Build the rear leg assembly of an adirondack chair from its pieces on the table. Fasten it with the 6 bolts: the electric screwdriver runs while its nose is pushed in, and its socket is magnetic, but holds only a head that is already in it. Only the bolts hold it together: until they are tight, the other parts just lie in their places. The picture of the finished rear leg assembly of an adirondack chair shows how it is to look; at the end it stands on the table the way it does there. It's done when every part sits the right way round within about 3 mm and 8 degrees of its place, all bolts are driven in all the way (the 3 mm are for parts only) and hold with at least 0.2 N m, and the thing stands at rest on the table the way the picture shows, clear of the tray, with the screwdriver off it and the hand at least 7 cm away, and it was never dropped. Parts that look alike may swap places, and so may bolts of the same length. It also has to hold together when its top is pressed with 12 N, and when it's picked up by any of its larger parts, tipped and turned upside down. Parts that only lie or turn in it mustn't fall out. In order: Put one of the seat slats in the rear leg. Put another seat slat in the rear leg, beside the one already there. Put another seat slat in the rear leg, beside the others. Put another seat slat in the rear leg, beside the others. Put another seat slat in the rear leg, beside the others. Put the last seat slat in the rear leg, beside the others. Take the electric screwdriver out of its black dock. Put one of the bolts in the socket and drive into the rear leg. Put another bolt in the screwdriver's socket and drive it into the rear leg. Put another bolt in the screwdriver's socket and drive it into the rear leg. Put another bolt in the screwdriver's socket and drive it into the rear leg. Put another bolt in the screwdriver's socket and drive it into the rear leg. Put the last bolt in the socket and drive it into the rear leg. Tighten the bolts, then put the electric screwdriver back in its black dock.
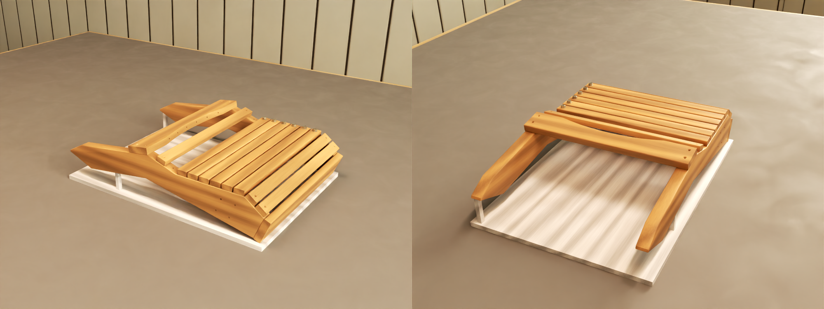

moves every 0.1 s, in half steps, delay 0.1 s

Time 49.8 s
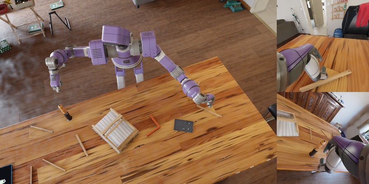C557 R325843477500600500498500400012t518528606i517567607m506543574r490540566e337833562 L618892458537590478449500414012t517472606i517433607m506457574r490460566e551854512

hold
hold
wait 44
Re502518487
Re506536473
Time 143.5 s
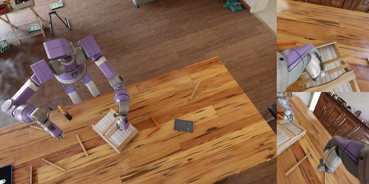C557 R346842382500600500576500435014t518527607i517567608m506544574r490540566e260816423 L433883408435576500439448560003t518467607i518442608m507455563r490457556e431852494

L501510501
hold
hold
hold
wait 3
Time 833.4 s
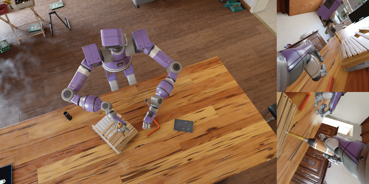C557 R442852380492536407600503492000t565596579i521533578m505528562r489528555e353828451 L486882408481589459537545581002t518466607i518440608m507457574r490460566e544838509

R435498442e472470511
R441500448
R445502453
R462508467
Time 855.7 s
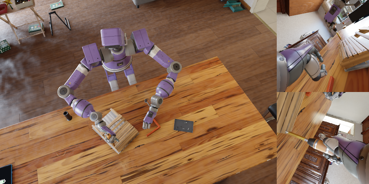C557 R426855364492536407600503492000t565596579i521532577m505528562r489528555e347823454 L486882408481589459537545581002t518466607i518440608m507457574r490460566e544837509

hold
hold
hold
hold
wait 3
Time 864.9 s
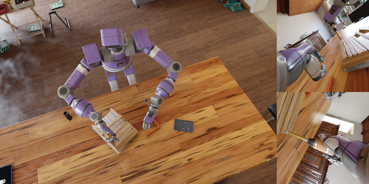C557 R426854364492536407600503492000t565596579i521532577m505528562r489528555e347823454 L486882408481589459537545581002t518466607i518440608m507457574r490460566e544837509

R497492500
hold
hold
R501498501
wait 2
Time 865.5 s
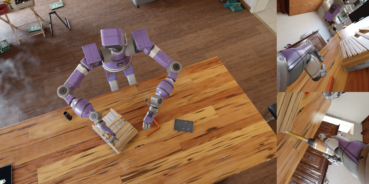C557 R425853364492536407600503492000t565596579i521532577m505528562r489528555e347822454 L486882408481589459537545581002t518466607i518440608m507457574r490460566e544837509

hold
hold
hold
hold
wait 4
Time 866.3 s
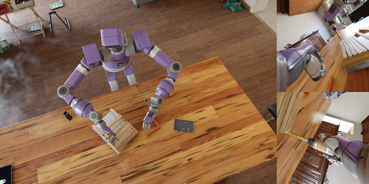C557 R425853364492536407600503492000t565596579i521532577m505528562r489528555e347822454 L486882408481589459537545581002t518466607i518440608m507457574r490460566e544837509

hold
hold
hold
hold
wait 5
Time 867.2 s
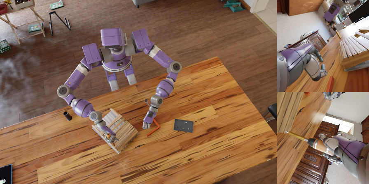C557 R425853364492536407600503492000t565596579i521532577m505528562r489528555e347822454 L486882408481589459537545581002t518466607i518440608m507457574r490460566e544837509

hold
hold
hold
hold
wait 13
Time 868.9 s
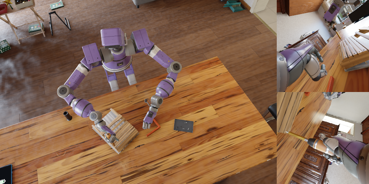C557 R425853364492536407600503492000t565596579i521532577m505528562r489528555e347822454 L486882408481589459537545581002t518466607i518440608m507457574r490460566e544837509

hold
hold
hold
hold
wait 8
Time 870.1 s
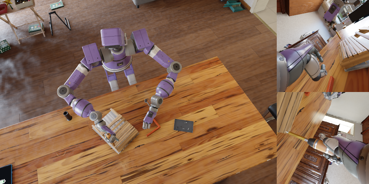C557 R425853364492536407600503492000t565596579i521532577m505528562r489528555e347822454 L486882408481589459537545581002t518466607i518440608m507457574r490460566e544837509

hold
hold
hold
hold
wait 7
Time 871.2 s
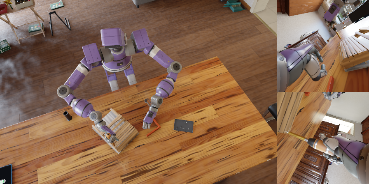C557 R425853364492536407600503492000t565596579i521532577m505528562r489528555e347822454 L486882408481589459537545581002t518466607i518440608m507457574r490460566e544837509

hold
hold
hold
hold
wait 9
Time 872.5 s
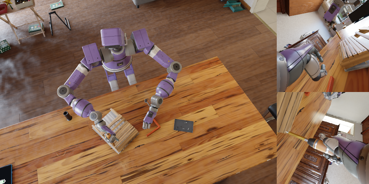C557 R425853364492536407600503492000t565596579i521532577m505528562r489528555e347822454 L486882408481589459537545581002t518466607i518440608m507457574r490460566e544837509

hold
hold
hold
hold
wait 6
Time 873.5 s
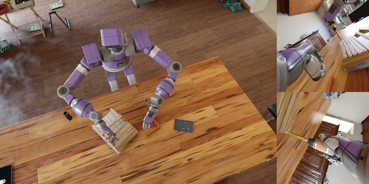C557 R425853364492536407600503492000t565596579i521532577m505528562r489528555e347822454 L486882408481589459537545581002t518466607i518440608m507457574r490460566e544837509

hold
hold
hold
hold
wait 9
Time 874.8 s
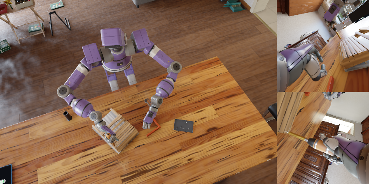C557 R425853364492536407600503492000t565596579i521532577m505528562r489528555e347822454 L486882408481589459537545581002t518466607i518440608m507457574r490460566e544837509

hold
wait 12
R503496503
R507494507
R519492518501500501500
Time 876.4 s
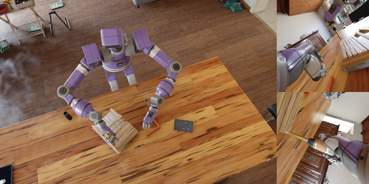C557 R426853365492536407600503492000t565596579i521532577m505528562r489528555e347822454 L486882408481589459537545581002t518466607i518440608m507457574r490460566e544837509

R535492533
R551494545503498500500
R558498553
R559498554
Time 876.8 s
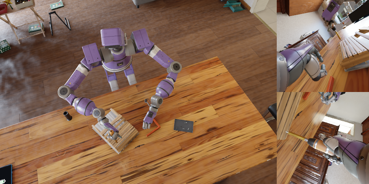C557 R434852372492537407600503493000t565596579i521532577m505528562r489528555e349824453 L486882408481589459537545581002t518466607i518440608m507457574r490460566e544837509

R558498553501498501500e525514486
R561500556
R559500554
R558498556i500500494
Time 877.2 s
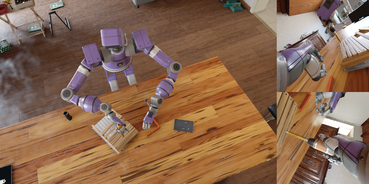C557 R444852381493537407600504494000t565596579i521532577m505528562r489528555e353827451 L486882408481589459537545581002t518466607i518440608m507457574r490460566e544838509

R559498557501498501500e541514485
R556498554
R555498550
R540506536503498500500
